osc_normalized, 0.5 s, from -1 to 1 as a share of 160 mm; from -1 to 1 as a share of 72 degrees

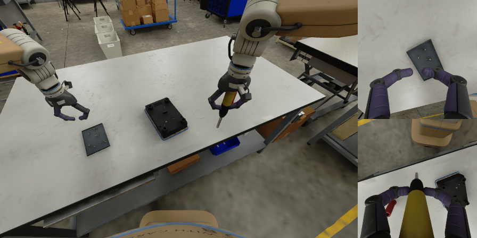R 460 -159 199, 1 3 -100, -9 100 3, 23, tips 0 -21 130, 0 18 130. L 488 423 103, 0 0 -100, 10 -99 0, 16, tips 0 17 130, 0 -16 130. Base. Head 0 50. Camera 102 2 575, 64 0 -77, 0 -100 0

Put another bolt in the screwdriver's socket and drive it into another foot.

[-0.019, 0.153, 0.040, 0.243, 0.005, -0.064, 0.87, 0.000, 0.000, 0.000, 0.000, 0.000, 0.000, -0.007, -0.009, -0.329, 0.005, -0.003, 0.000, 0.74, 0.000, 0.000, 0.000, 0.000, 0.000, 0.000, 0.000, 0.000, 0.000, 0.000, 0.000]
